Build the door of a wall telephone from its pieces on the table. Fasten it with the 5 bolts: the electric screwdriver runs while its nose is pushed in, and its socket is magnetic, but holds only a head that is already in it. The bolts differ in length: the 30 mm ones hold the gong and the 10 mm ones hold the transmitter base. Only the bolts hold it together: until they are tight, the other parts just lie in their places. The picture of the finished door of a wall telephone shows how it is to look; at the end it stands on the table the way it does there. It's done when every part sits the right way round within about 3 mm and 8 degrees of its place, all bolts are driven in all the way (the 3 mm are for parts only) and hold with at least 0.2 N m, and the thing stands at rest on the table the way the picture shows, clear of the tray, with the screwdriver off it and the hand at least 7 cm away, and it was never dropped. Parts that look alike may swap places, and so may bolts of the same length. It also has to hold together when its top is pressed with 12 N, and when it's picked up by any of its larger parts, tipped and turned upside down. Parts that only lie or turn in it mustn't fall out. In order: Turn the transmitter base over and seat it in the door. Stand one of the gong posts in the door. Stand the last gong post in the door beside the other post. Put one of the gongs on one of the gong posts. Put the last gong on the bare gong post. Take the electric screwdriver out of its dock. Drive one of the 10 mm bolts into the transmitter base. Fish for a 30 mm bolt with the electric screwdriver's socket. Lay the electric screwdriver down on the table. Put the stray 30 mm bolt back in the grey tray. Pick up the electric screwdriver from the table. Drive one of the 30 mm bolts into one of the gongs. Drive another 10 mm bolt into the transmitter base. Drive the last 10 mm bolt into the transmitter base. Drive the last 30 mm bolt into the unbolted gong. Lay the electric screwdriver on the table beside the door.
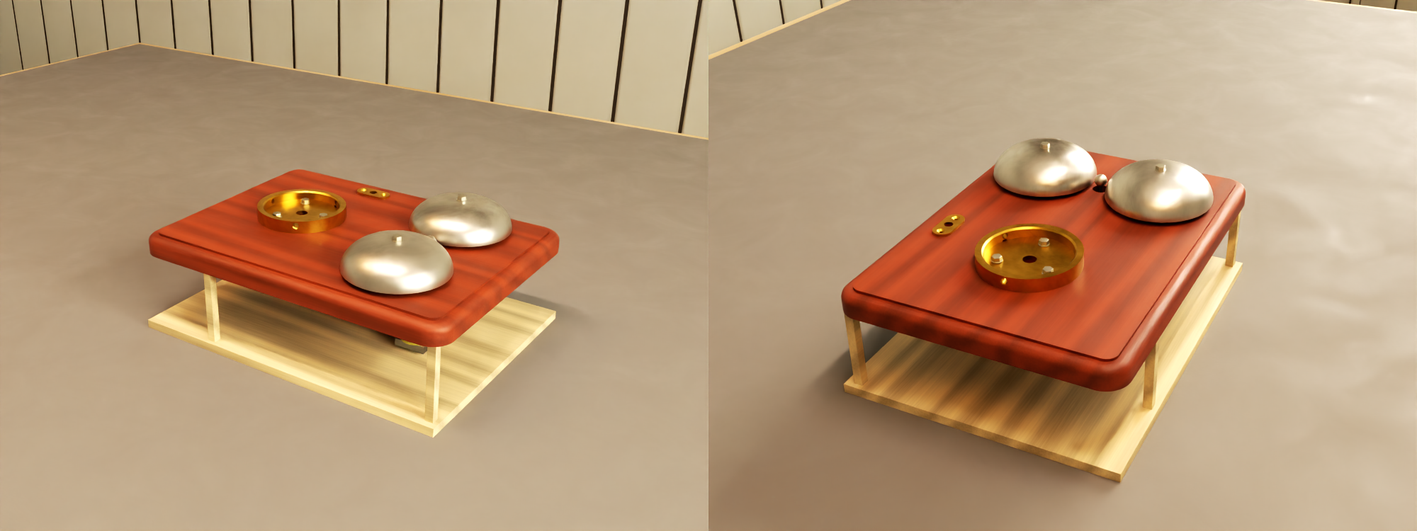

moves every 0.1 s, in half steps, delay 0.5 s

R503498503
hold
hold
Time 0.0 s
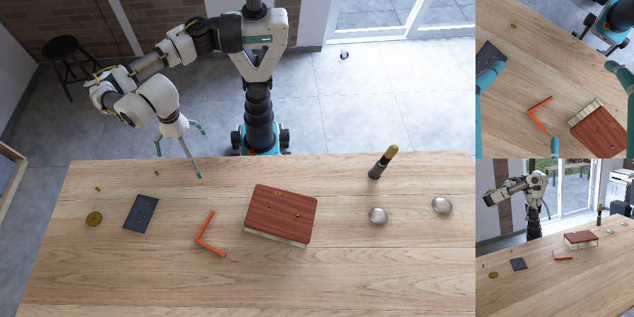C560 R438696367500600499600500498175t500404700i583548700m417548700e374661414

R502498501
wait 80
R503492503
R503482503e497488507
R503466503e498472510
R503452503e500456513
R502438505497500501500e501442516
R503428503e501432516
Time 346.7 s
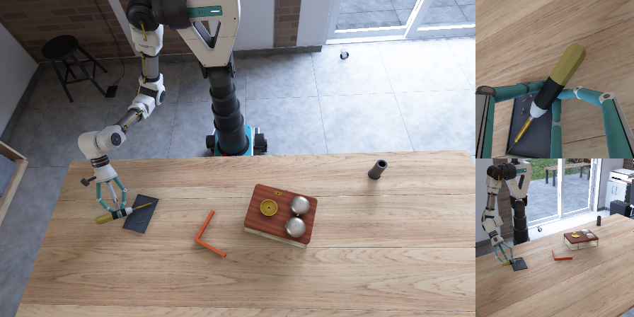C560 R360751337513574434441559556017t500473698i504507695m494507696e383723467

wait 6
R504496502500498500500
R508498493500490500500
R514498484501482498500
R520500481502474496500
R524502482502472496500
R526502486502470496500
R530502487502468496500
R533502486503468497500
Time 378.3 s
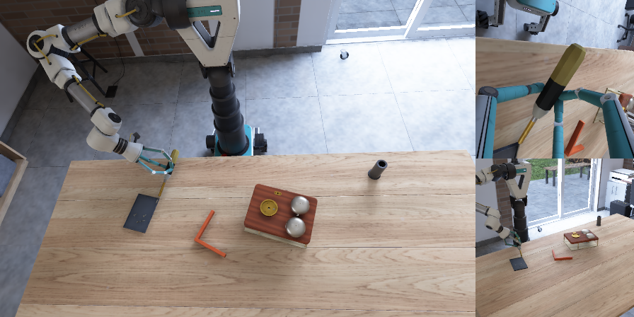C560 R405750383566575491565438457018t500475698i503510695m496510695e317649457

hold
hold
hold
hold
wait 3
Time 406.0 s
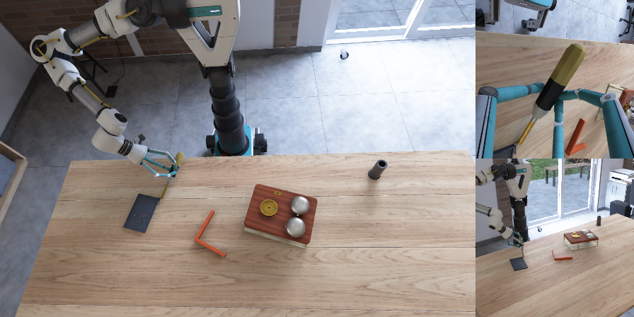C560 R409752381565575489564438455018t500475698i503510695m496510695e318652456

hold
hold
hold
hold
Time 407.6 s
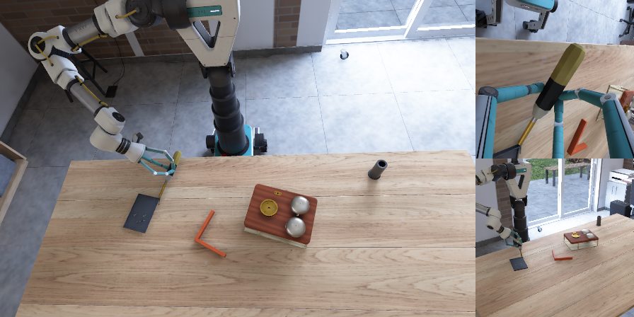C560 R407752382565575489564438455018t500475698i503510695m496510695e318650457

hold
hold
hold
hold
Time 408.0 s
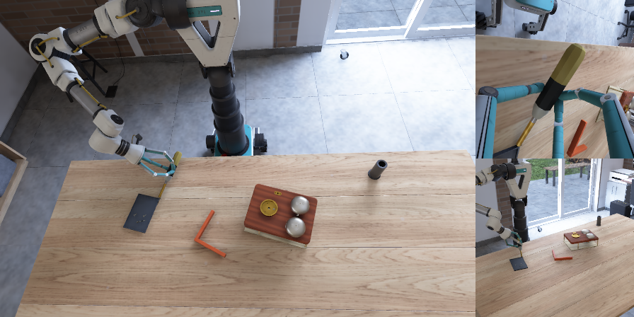C560 R407752382566575491564438455018t500475698i504510695m496510695e318651456

hold
hold
hold
hold
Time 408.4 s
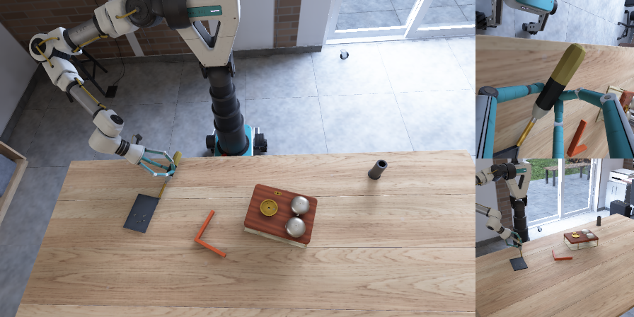C560 R407752382566575491564438455018t500475698i504510695m496510695e318651456

hold
R502496501
hold
hold
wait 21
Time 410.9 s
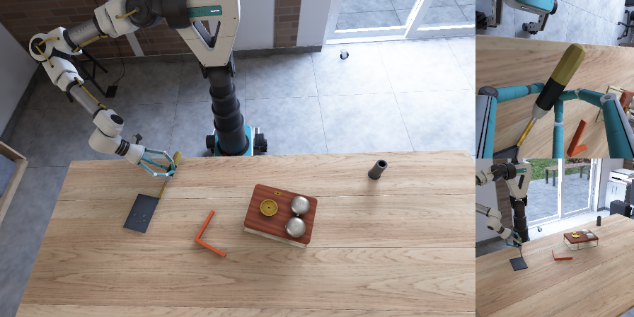C560 R407752382566575491564438455018t500475698i503510695m496510695e318651456

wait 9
R501496503
R502496505
R504496506i479479487
R506496505
R509496504
hold
R508496502
hold
hold
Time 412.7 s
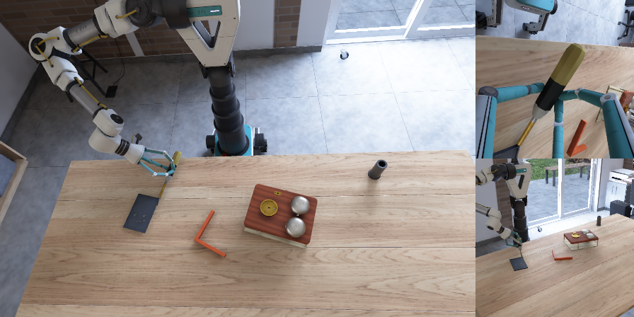C560 R407752382566575491564438455018t500475698i504510695m496510695e318651456

hold
hold
hold
hold
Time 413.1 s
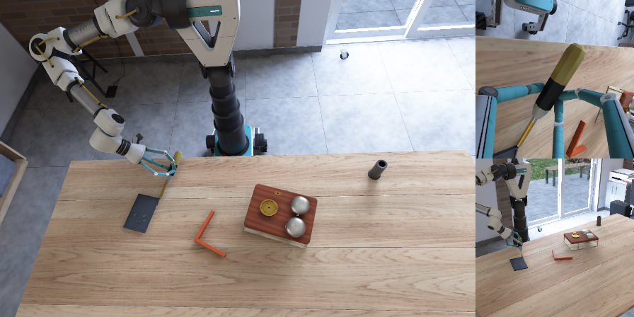C560 R407752382566575491564438455018t500475698i504510695m496510695e318651456

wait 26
R499496502
R497496501
R498496499
R499496497
hold
R501496498
R501496498
hold
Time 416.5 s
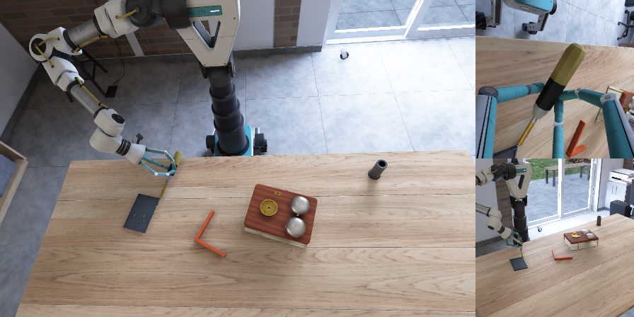C560 R407752382566575491564438455018t500475698i504510695m496510695e318651456

hold
Rm521480487
hold
hold
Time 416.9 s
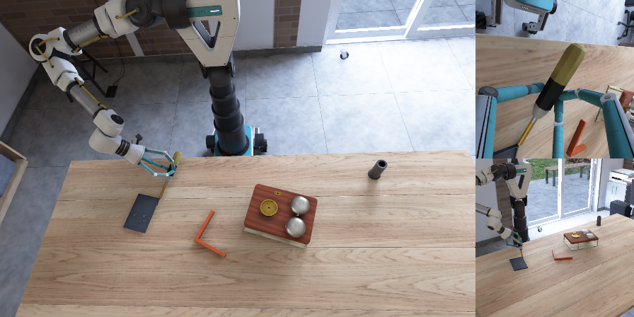C560 R407752381566575491564438455018t500475698i504510695m496510695e318651456

hold
Re501514512
hold
R500498500
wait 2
Ri478480487
hold
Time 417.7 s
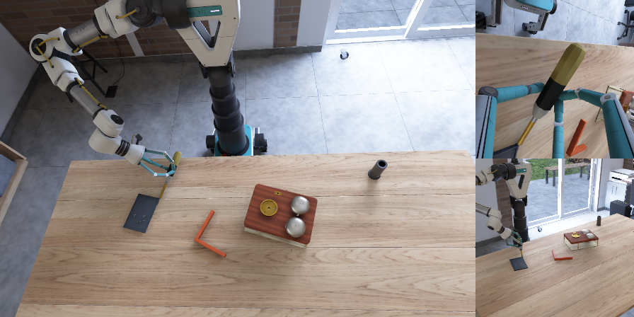C560 R407751381566575491564438455018t500475698i504510695m496510695e318652456

hold
hold
hold
hold
hold
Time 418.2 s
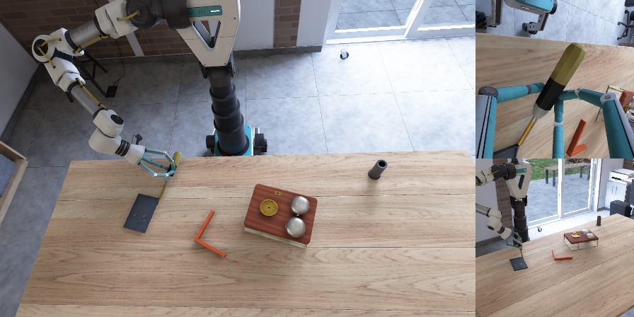C560 R407752381566575491564438455018t500475698i504510695m496510695e318654457

hold
hold
hold
hold
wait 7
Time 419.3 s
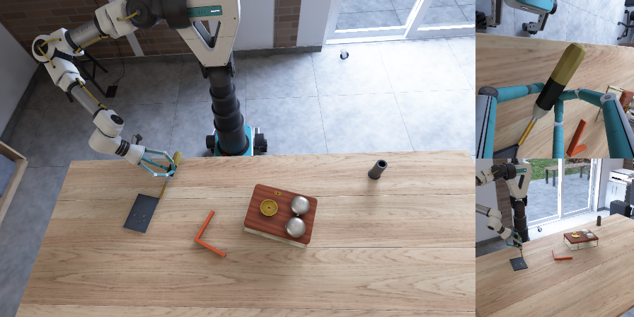C560 R407752381566575491564438455018t500475698i504510695m496510695e318654457

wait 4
R503496499502498505500
R504494500505496513500
R507494499509494519500
R510494498509494524500
R510494498509492524500
R509494500509492524500
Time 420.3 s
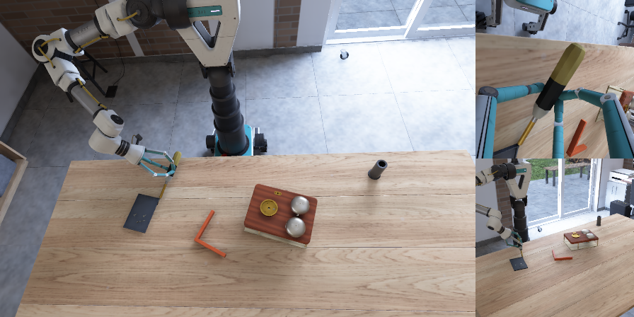C560 R407752381566575491564438455018t500475698i504510695m496510695e318654457

R509494500511494525500
R509496500511494525500
R510496498510494527500
R508496497509492524500
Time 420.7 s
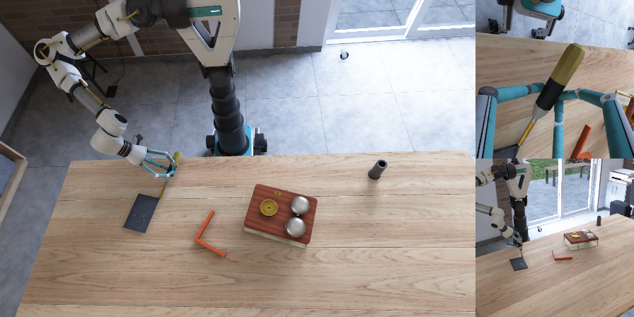C560 R407752381558581497572447454018t500475698i504510695m496510695e319656455

R508494497509492524500
R506494496509492524500
R508496497511494525500
R508496497511494525500
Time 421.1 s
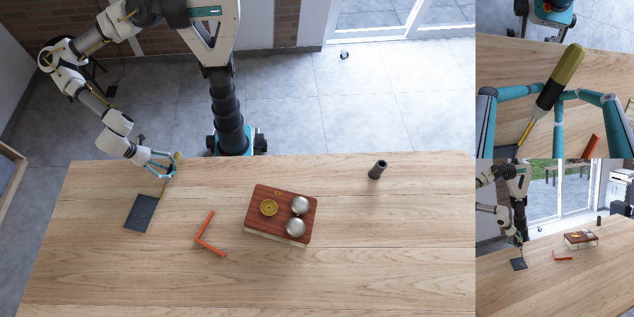C560 R407752381546588504580460455018t500475698i504510695m496510695e322660450

R508496497510494527500
R510496498508492526500
R509498500509492524500
R510498498509492524500
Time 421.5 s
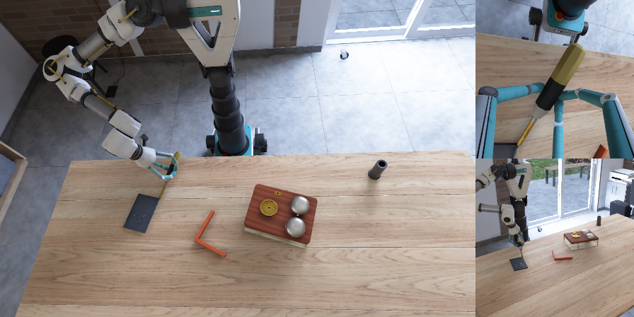C560 R407752381534593510586474456018t500475698i504510695m496510695e325665443

R507498499509494524500
R508498497511494525500
R507498499511494525500
R509498500511492525500
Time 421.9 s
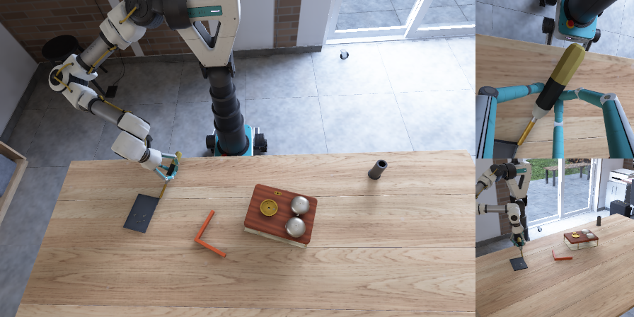C560 R408752381520597517590488458018t500476698i504510695m496510695e330669435

R509498500509492524500
R509498500508492526500
R507498499508492526500
R507500499511494525500
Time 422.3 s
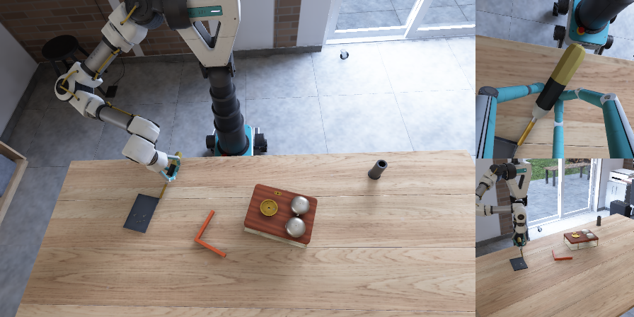C560 R408753381509597522592501461018t500476698i504510695m496510695e336673427

R507500499511494525500
R509500500509494524500
R510500498509492524500
R507500499509492524500
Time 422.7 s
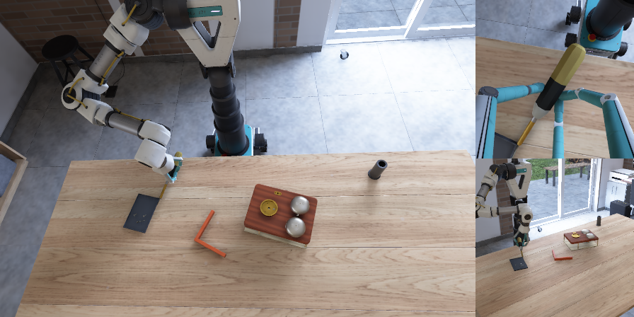C560 R408753381493596528592517466018t500476698i504510695m496510695e343676420

R505498498507494519500
R504498500
hold
hold
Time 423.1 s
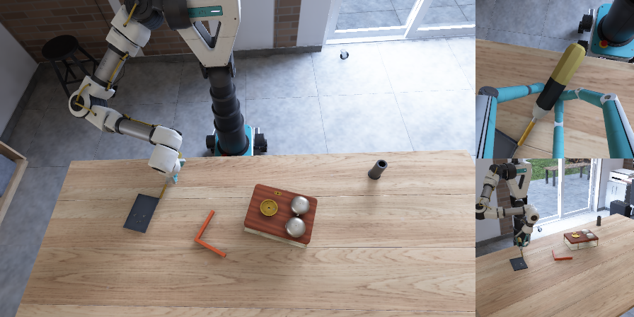C560 R408753381479592533590531470018t500476698i504510695m496510695e350678413

hold
hold
hold
hold
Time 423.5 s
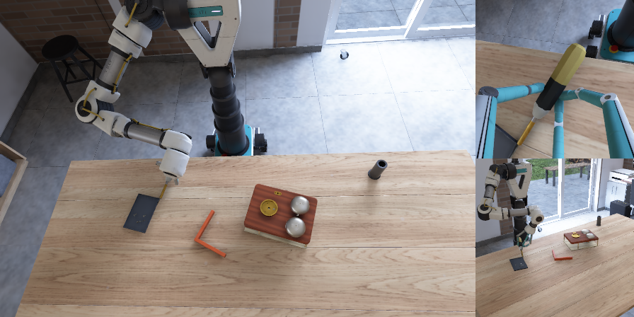C560 R408753381469588536588541475018t500476698i504510695m496510695e357680408

Re498510508
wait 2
R502496501
hold
R502496501
hold
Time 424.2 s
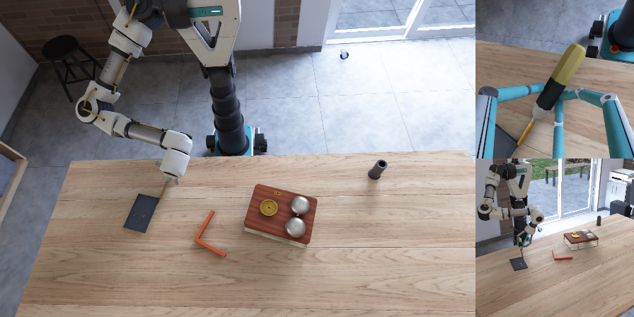C560 R408753381469588536588541475018t500476698i504510695m496511695e357680408

hold
hold
hold
hold
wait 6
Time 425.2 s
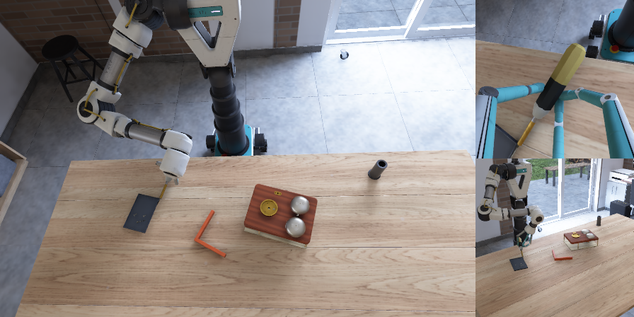C560 R408753381469588536588541475018t500476698i504511695m496511695e357681409

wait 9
R502494501
R504492502e494486495
R505488504e490478493
R504486506500502496500e485472493
R504480506499504488500e471464500
R503474508498506479500e455454508
R501468507498508471500e441444515
R502464510500508467500e435438523
R501468507500508467500
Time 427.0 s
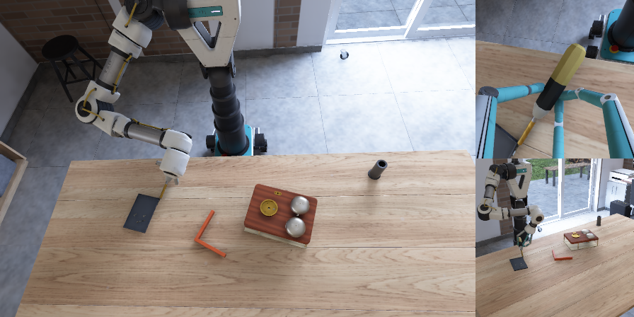C560 R408752381469588536588541475018t500476698i503511695m496511695e357680408

R502472505499508473500
R502482505500506480500
R503488503
hold
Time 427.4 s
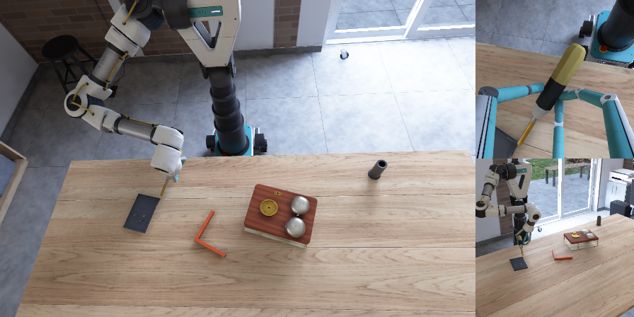C560 R409749382481592535591530471018t500476698i503511695m496511695e351673409

hold
hold
hold
hold
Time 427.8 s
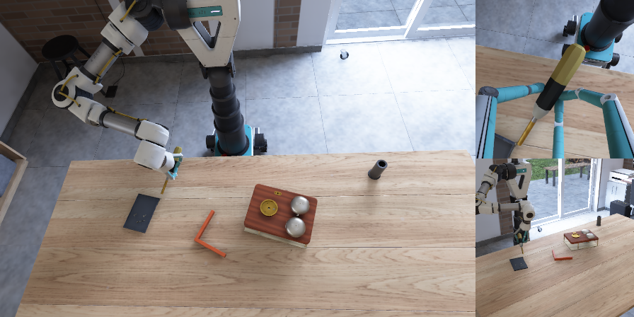C560 R410746383496593536593516468018t500476698i503511695m496511695e343667413

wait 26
R497498501
R492500503499498502500
R481506502499496502500
R475508502
R476510500499496502500
R478510499
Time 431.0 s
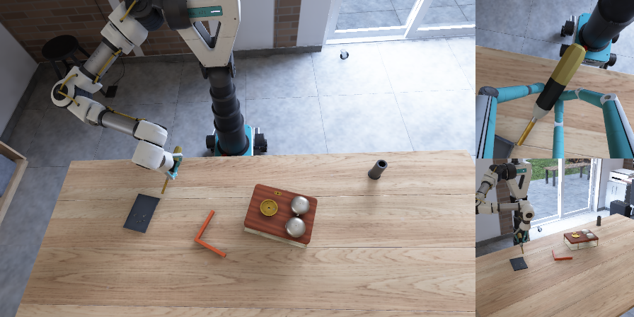C560 R410746383497593536593515468018t500476698i503511695m496511695e342667414

R486510498
R490508498
R495506498
hold
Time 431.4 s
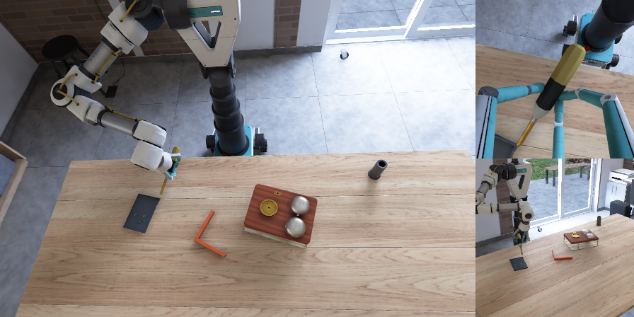C560 R408747383496593536594516469018t500476698i503511695m496511695e341666415

R501500498
hold
R502496501
hold
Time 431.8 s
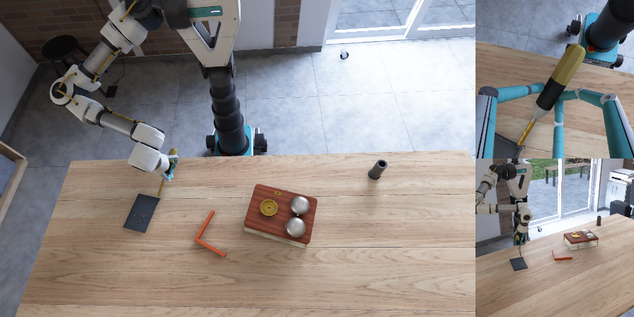C560 R404749383495593535594516470018t500476698i503511695m496511695e340667416

hold
hold
R502496501
hold
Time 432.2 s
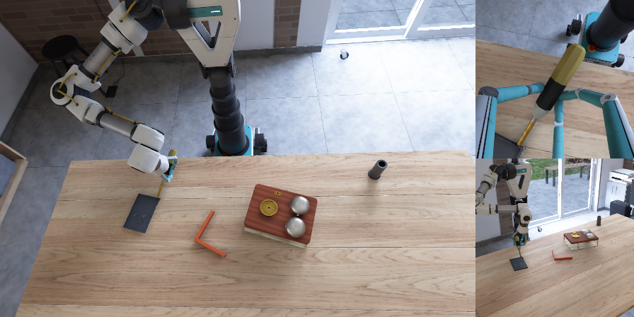C560 R404750382495593535594516470018t500476698i503511695m496511695e340667416

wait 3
R503494499503498499500
R503494497
R504494495
R506496496
R510496498
R512496499
R512494499
R512494497
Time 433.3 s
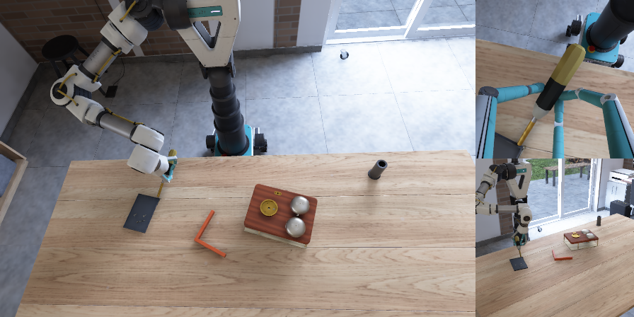C560 R404750382495593536594516471018t500476698i503511695m496511695e341667416

R512496497
R512496497
R511496494e504496491
R512496492
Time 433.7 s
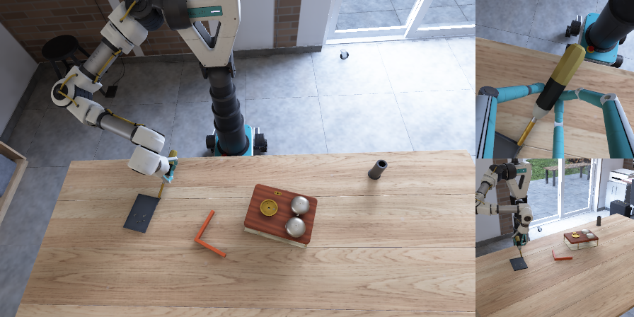C560 R405750381496593537594516471018t500476698i503511695m496511695e341667415

R513496491
R513496491
R511496490
R511496490
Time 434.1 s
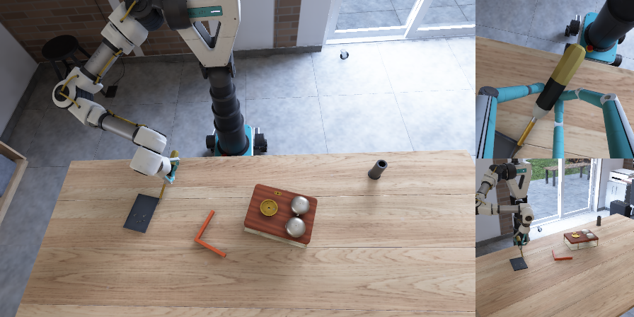C560 R407750380495593537594516471018t500476698i503511695m496511695e343668414

R512496488
R514496489
R514496489
R512496488
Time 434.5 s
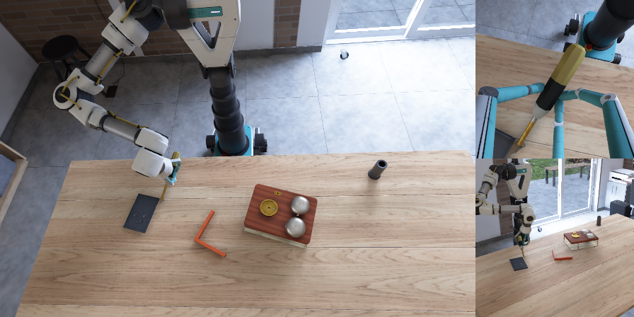C560 R408750379496593537594516471018t500476698i503511695m496511695e344667412

R509496489
R509496491
R507496494
R506494496
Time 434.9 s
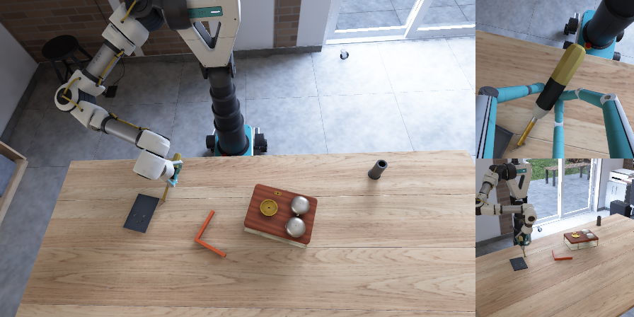C560 R410750377495593537594516471018t500476698i503511695m496511695e346668410

R503492499
R501490503
R496484509
R493478516
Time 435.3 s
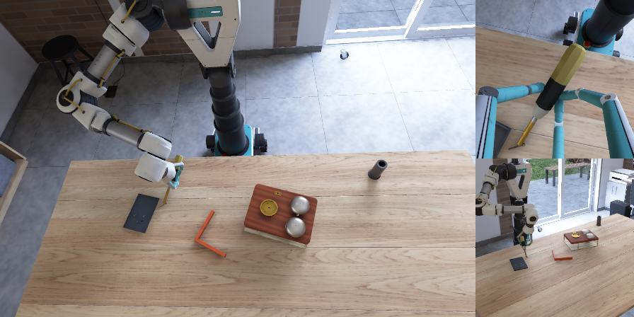C560 R411750375495593537594516471018t500476698i503511695m496511695e348668408

R494474523
R496472529
R498476528
R498480523
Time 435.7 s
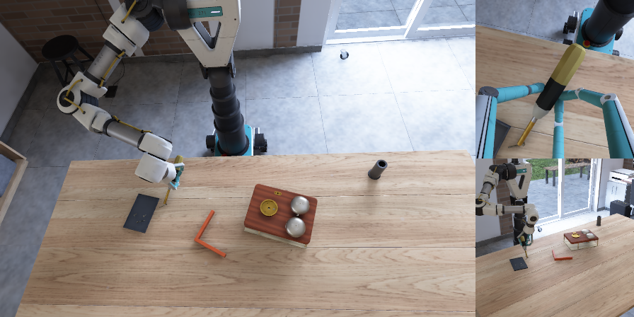C560 R412749374495593537594516471018t500476698i503511695m496511695e348668408

R500486515
hold
hold
hold
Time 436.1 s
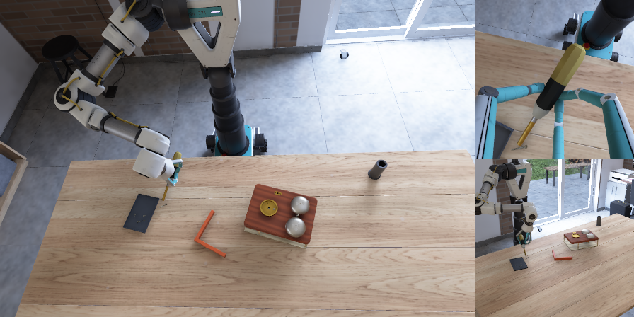C560 R411746377496593536594516471018t500476698i503511695m496511695e345667410

hold
hold
hold
hold
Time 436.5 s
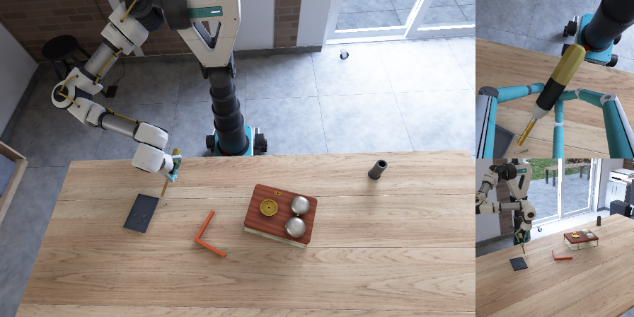C560 R410744380496593536594516471018t500476698i503511695m496511695e344666411

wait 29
R505492498497502501500
R510486492494504499500
R521482479488506501500
R529482465482510501500
R541486448475512502500
R551494437470516499500
R557504429465518499500
R559516428465520499500
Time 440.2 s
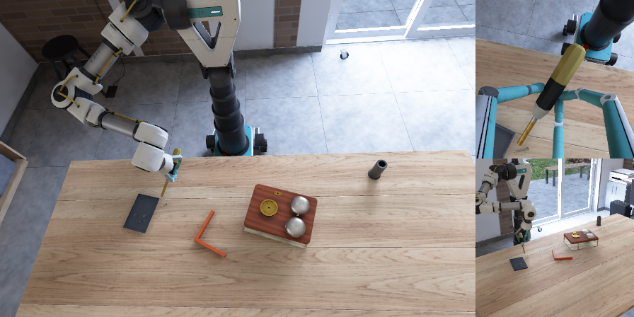C560 R411744379496593536594516470018t500476698i503511695m496511695e344666411

R551526436468518498500
R544530447470516497500
R530526463477512498500
R522520477483508499500
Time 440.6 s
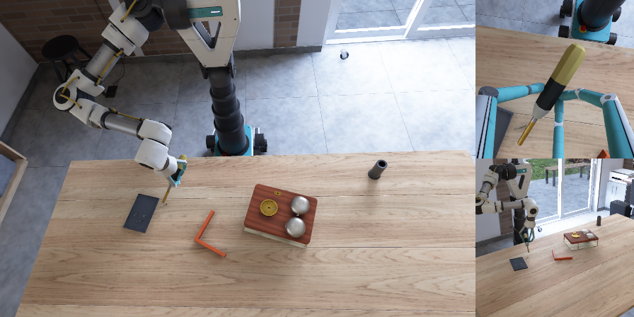C560 R417742369498598522591511461018t500476698i503511695m496511695e346666409

R513510486
Re499498502
hold
hold
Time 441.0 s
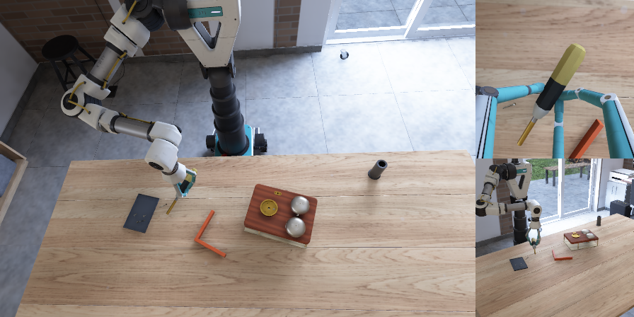C560 R425747358500600505587503451018t500476698i503511695m496511695e351670406

hold
hold
hold
hold
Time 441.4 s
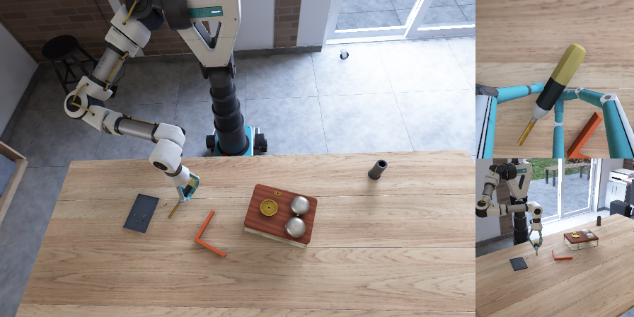C560 R427749355500600499586500449018t500476698i504511695m496511695e352672406

hold
R501500503
R501506503
R501510503
R504512502
R504510502
R504510502
R502510501
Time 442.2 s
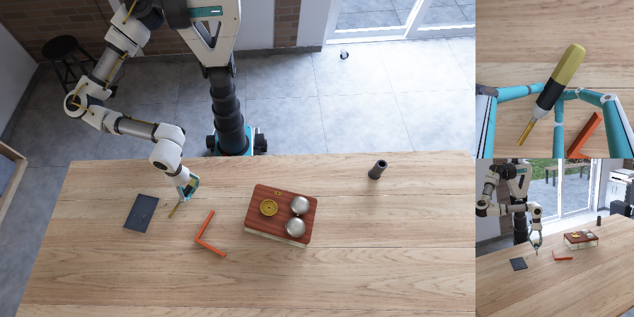C560 R427749355500600499586499449018t500476698i504511695m496511695e352672406

R502512501
R502512501
R502512501
R501510503
